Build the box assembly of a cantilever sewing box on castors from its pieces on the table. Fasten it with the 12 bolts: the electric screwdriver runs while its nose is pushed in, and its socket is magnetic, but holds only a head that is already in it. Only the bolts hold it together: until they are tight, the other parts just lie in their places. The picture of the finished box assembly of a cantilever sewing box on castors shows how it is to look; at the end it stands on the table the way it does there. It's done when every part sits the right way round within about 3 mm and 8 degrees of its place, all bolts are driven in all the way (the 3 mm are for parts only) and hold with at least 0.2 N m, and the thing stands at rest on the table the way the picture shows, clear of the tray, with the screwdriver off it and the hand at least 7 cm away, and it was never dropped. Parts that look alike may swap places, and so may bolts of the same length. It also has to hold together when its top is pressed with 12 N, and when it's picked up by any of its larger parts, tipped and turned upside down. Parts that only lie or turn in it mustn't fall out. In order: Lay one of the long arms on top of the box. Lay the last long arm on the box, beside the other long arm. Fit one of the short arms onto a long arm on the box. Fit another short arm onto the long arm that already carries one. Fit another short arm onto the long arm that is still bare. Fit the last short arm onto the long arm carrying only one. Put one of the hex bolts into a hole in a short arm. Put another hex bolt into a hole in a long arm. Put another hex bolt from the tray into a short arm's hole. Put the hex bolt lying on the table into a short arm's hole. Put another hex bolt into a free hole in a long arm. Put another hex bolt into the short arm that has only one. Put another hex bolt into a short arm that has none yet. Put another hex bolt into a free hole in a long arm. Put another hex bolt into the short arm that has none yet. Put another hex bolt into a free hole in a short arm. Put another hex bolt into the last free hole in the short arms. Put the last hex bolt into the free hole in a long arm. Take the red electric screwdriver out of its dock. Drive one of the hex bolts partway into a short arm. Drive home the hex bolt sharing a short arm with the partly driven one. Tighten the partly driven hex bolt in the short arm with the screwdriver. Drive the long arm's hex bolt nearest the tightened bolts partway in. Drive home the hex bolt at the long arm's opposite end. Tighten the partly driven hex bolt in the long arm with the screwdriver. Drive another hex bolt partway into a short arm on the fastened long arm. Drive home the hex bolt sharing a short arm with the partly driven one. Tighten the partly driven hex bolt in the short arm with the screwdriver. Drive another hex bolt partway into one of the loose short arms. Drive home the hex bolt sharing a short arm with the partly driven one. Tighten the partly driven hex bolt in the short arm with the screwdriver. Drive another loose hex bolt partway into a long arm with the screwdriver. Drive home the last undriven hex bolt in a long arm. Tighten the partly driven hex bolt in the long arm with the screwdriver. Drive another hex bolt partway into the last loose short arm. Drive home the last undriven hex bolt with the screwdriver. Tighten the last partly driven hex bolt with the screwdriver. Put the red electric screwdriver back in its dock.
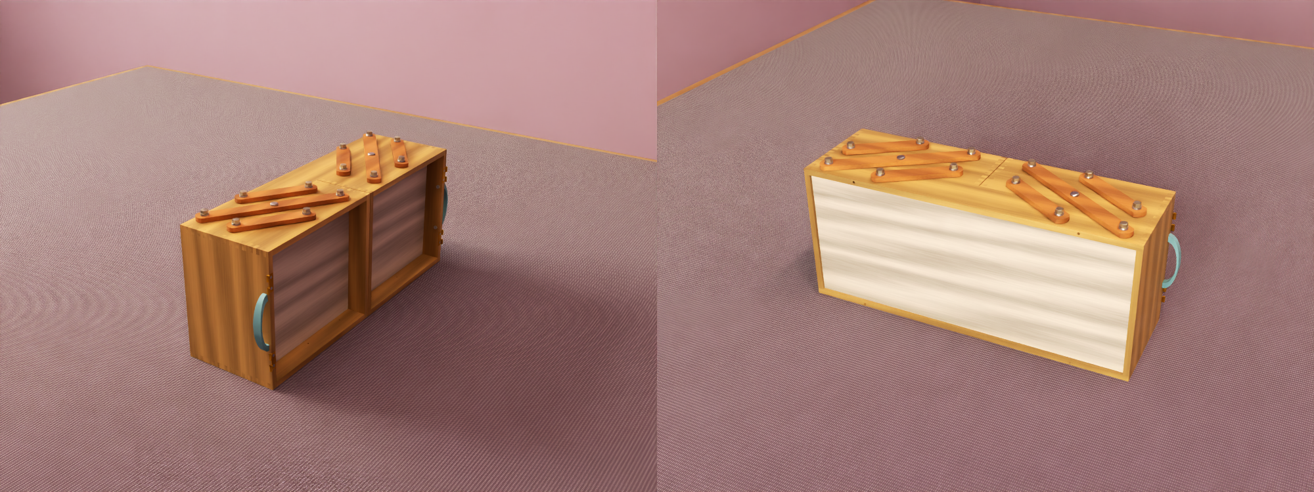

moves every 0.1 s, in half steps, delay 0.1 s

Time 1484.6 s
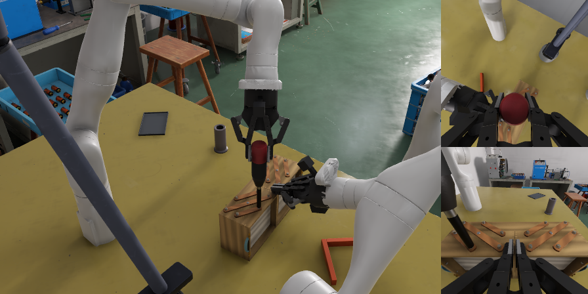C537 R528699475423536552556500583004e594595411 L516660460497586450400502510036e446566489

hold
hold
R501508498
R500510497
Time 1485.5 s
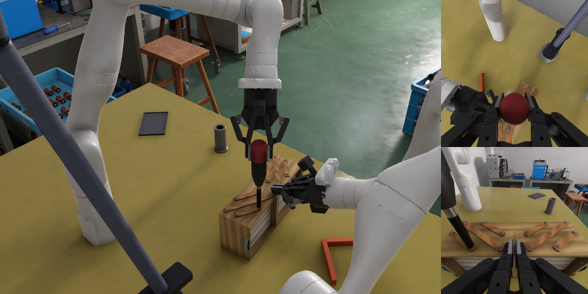C537 R528699475423536552556500583004e594595411 L516659460497586450400502510036e445566489

L500506500
hold
L502508501
hold
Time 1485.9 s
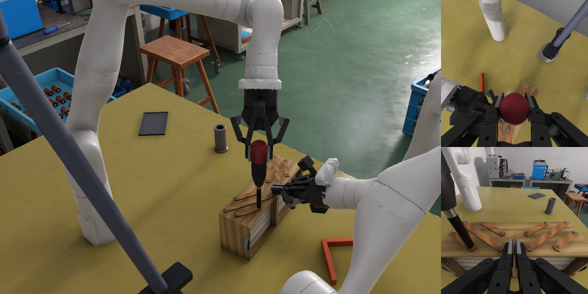C537 R528699475423536552556500583004e594595411 L516660460497586450400502510036e445566489

R501508498 L500508500
R500510497 L500508500
L500510500
hold
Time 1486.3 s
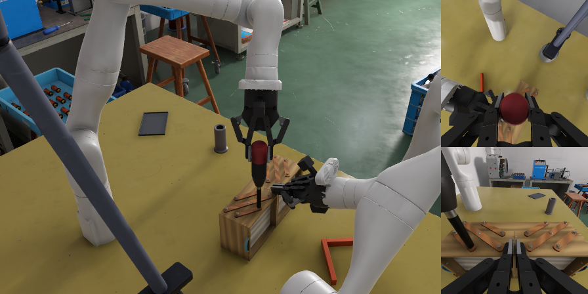C537 R528699475423536552556500583004e594595411 L516660460497586450400502510036e446566489

L499510502
hold
hold
hold
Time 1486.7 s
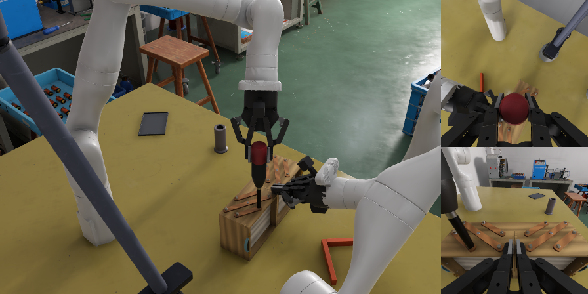C537 R528699475423536552556500583004e594595411 L516661460497586450400502510036e446566489

hold
R501508498
R500512497
L499508502
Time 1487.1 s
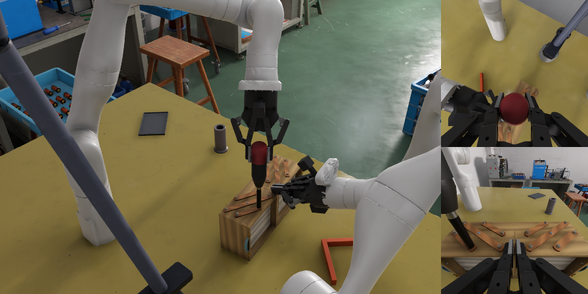C537 R528699475423536552556500583004e594595411 L516661460497586450400502510036e446566490

R500510497
hold
R501508498
R500510497
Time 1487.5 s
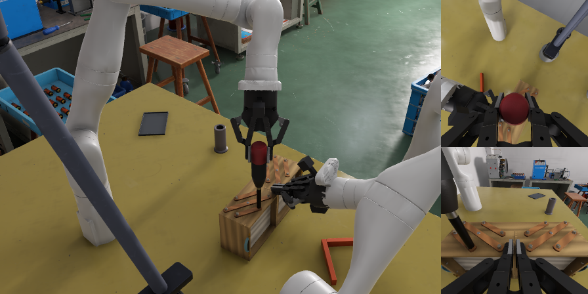C537 R528699475423536552556500583003e594595411 L516661460497586449400502510036e446566490

hold
hold
hold
L500502500
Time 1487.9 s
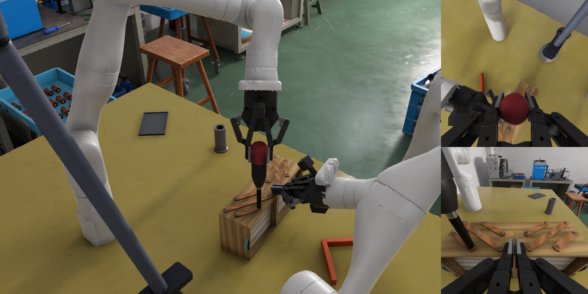C537 R528699475423536552556500583004e594595411 L516661460497586449400502510036e446566490

R501508498 L500496500
L499496502
R500512497 L499498502
R501508498
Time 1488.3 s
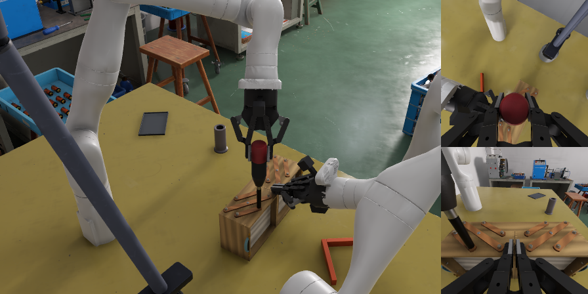C537 R528699475423536552556500583004e594595411 L516660460497586449400502510036e446566489

R500510497 L500500500
hold
hold
hold
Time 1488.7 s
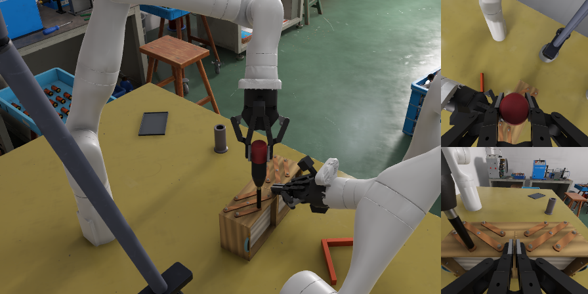C537 R528699475423536552556500583004e594595411 L516660460497586450400502510036e446566489

hold
hold
hold
L500496500
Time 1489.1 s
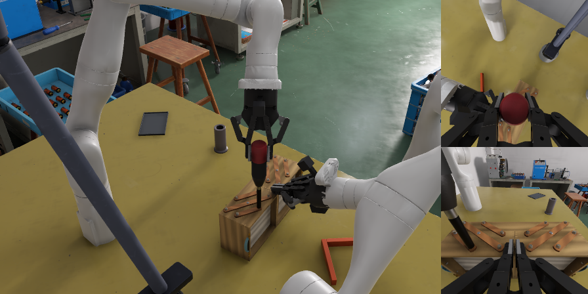C537 R528699475423536552556500583004e594595411 L516660460497586450400502510036e446566489

L500492500
L500484500
L497474500
L491472498
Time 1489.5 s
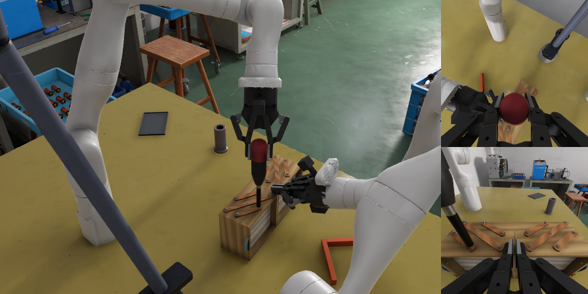C537 R528699475423536552556500583004e594595411 L516658460496586450400502510036e445566489

L482476494
L468478489
L458482483
L453488482
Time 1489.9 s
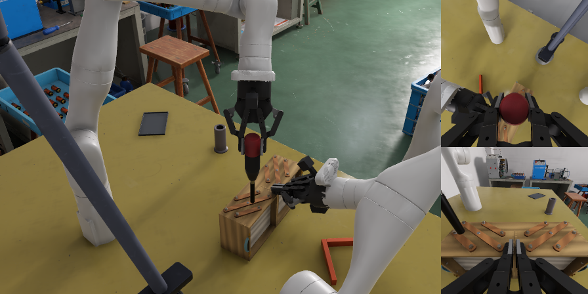C537 R528699475423536552556500583004e594595411 L511653459496587450400501510036e441564488

L458492483
L468494489
L479496491
L489498494
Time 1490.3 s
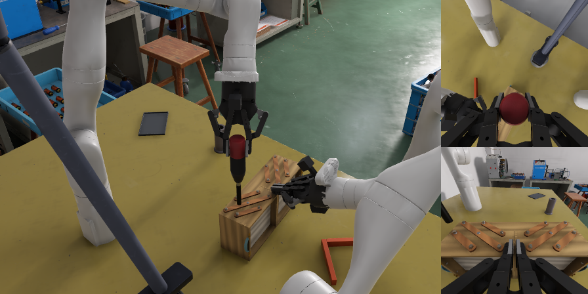C537 R528699475423536552556500583004e594595411 L503652455497587450400502510036e432561485

hold
hold
hold
hold
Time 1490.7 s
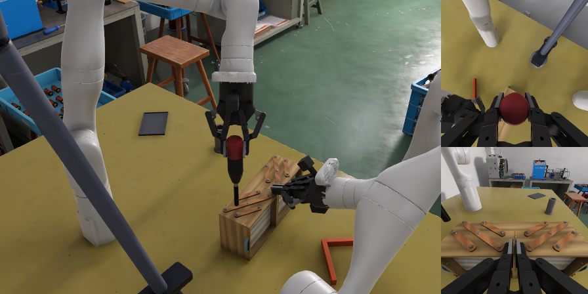C537 R528699475423536552556500583004e594595411 L502652455496587450400501510036e431561484

hold
hold
hold
hold
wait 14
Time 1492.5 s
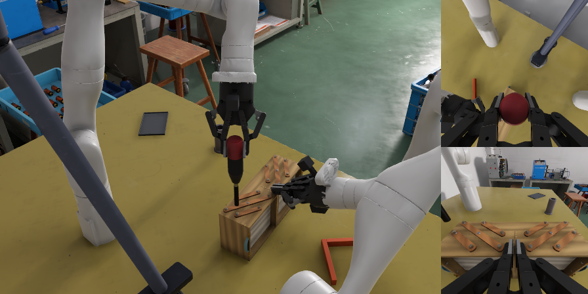C537 R528699475423536552556500583004e594595411 L502652455496586450400501510036e431561484

hold
hold
hold
hold
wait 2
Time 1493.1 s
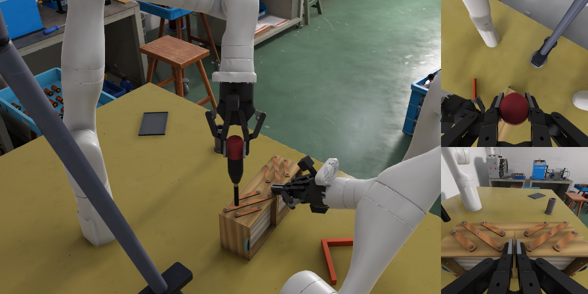C537 R528699475423536552556500583004e594595411 L502652455496586450400501510036e431561484

hold
hold
hold
hold
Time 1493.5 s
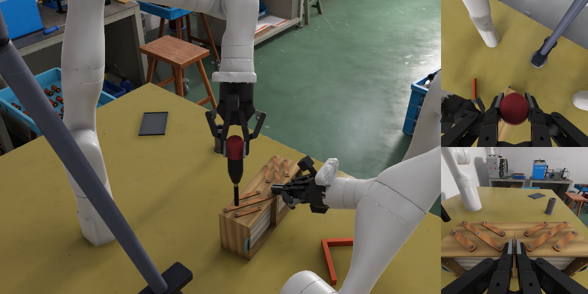C537 R528699475423536552556500583004e594595411 L502652455496586450400501510036e431561484

hold
hold
hold
hold
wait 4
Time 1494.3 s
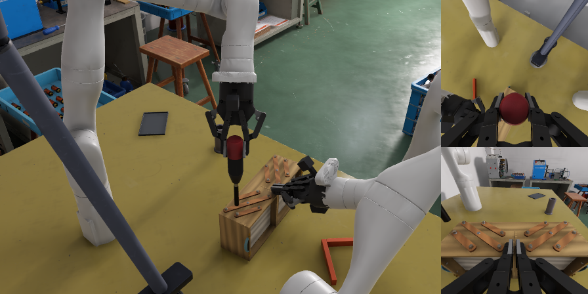C537 R528699475423536552556500583004e594595411 L502652455496586450400501510036e431561484

hold
hold
hold
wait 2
R501508498
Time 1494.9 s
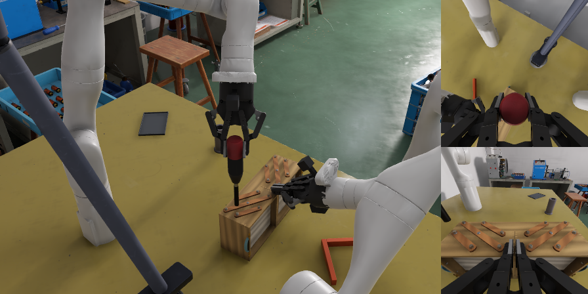C537 R528699475423536552556500583004e594595411 L502652455496586450400501510036e431561484

R500510497
R501508498 L500502500
R500510497 L500508500
R501508498 L500512500
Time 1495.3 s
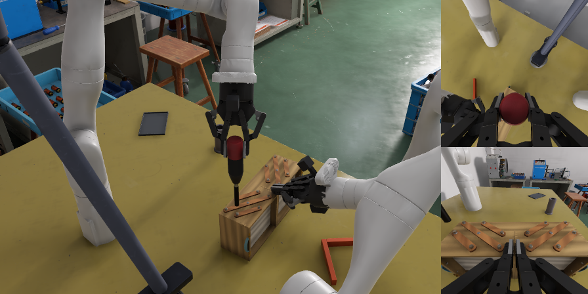C537 R528699475423536552556500583004e594595411 L502653455496587450400502510036e431561484

R500510497 L500514500
L500512500
L500512500
L500512500
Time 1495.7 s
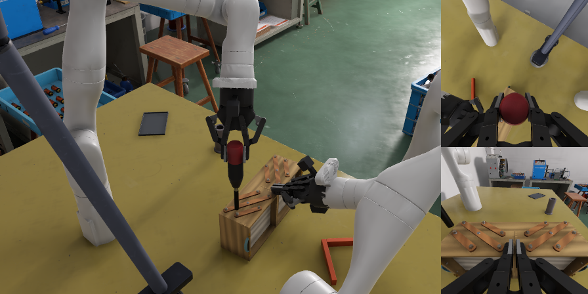C537 R528699475423536552556500583004e594595411 L502656455496586450400501510036e432561485

L500514500
L500512500
L500512500
L500508500
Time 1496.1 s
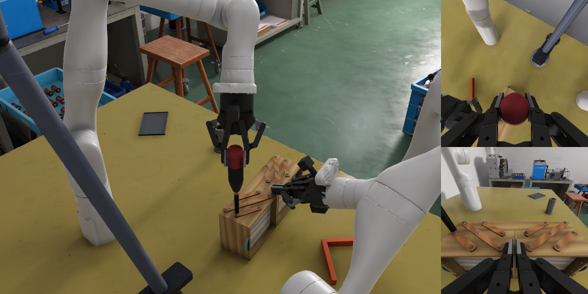C537 R528699475423536552556500583004e594595411 L502659455496586450400501510036e433561485

hold
hold
hold
hold
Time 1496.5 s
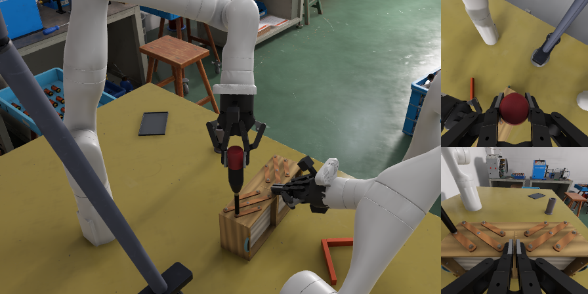C537 R528699475423536552556500583004e594595411 L502659455497586450400502510036e433561485

hold
hold
hold
R501508498 L499506502
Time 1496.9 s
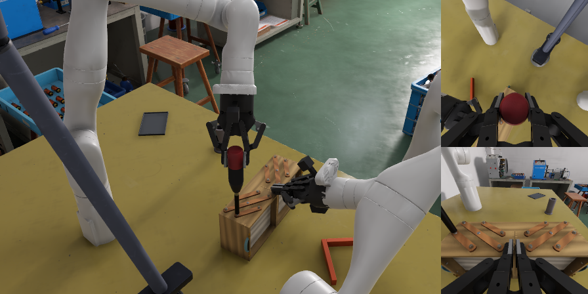C537 R528699475423536552556500583004e594595411 L502659455497586450400502510036e433561485

R501510498 L499508502
L500508500
L500508500
L500508500
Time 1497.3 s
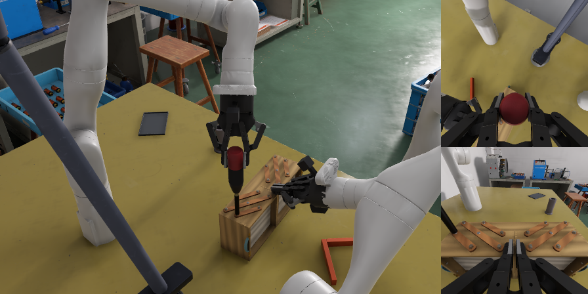C537 R528699475423536552556500583004e594595411 L502660455496586450400502510036e433561485

R501508498 L500508500
hold
R500510497 L499510502
L499510502
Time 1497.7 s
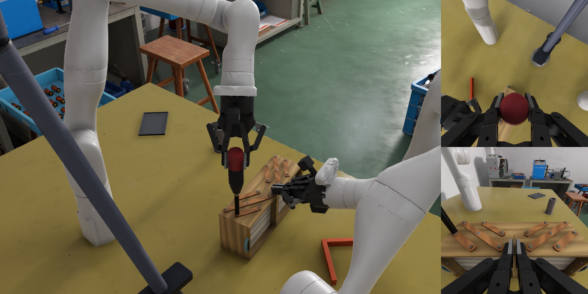C537 R528699475423536552556500583004e594595411 L502660455496586450400501510036e434561485

L499510502
L500510500
hold
hold
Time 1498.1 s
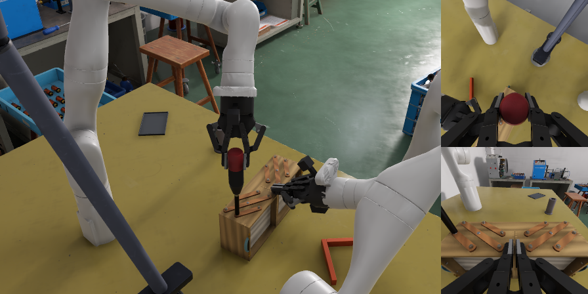C537 R528699475423536552556500583004e594595411 L502661455496586450400501510036e434561485

hold
hold
hold
hold
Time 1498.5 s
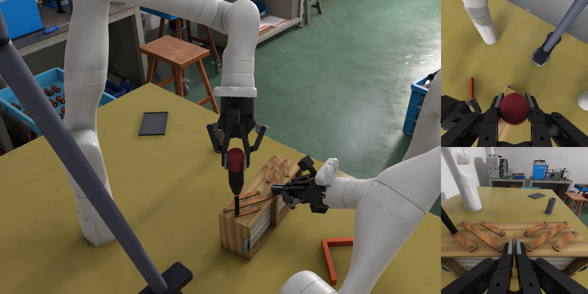C537 R528699475423536552556500583004e594595411 L502661454496587450400501509036e434561485

hold
hold
hold
hold
hold
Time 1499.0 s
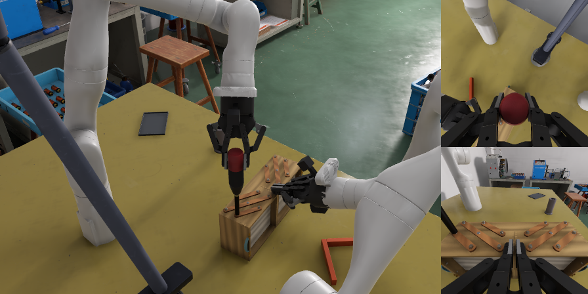C537 R528699475423536552556500583004e594595411 L502661455496586450400501510036e434561485

L499506502
L499500502
L499496502
L500498500
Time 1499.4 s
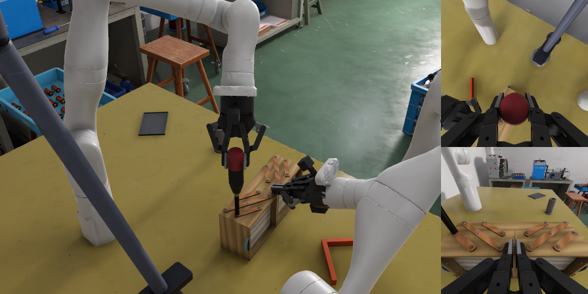C537 R528699475423536552556500583004e594595411 L502660455496586450400502510036e434561485

hold
hold
hold
hold
hold
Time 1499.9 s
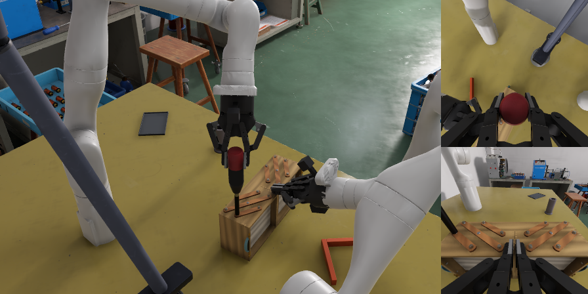C537 R528699475423536552556500583003e594595411 L502660455496586450400501510036e434561485

hold
hold
hold
hold
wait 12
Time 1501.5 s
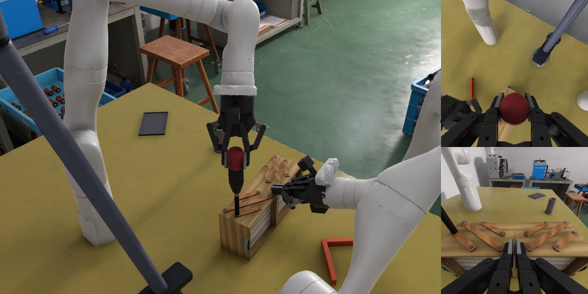C537 R528699475423536552556500583003e594595411 L502660455496586450400501510036e434561485

hold
hold
hold
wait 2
R501508498
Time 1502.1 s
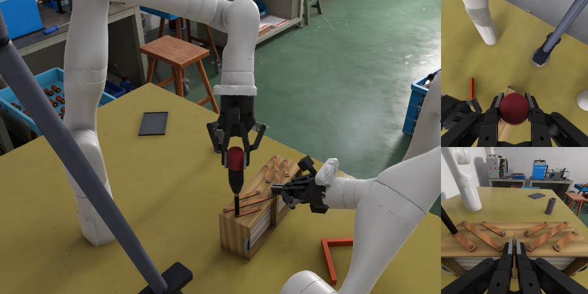C537 R528699475423536552556500583004e594595411 L502660455496586450400501510036e434561485

R500512497
hold
R500510497
hold
R501506498
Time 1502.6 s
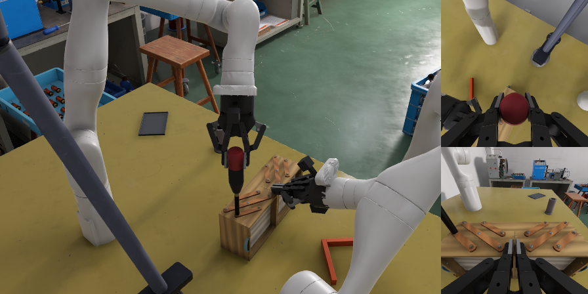C537 R528699475423536552556500583004e594595411 L502660455496586450400501510036e434561485

R501510498
hold
hold
hold
hold
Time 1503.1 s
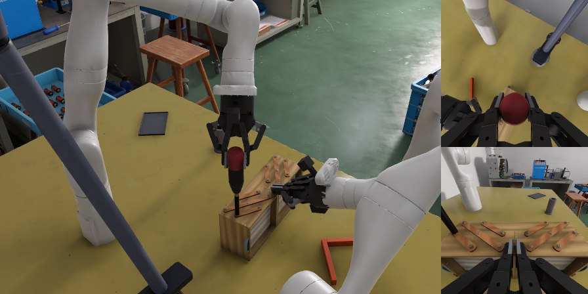C537 R528699475423536552556500583004e594595411 L502660455496586450400501510036e434561485

hold
hold
hold
hold
